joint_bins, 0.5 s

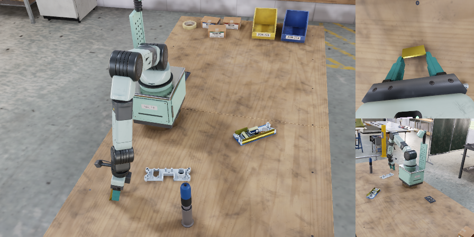R joints 84 58 -4 104 -35 19 -66, -27 -508 27, -24 -6 -97, -23 97 0, 57. Camera 523 -1309 1183, -24 72 -65, 96 27 -5

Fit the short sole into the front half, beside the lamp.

106 108 129 151 143 133 152 127
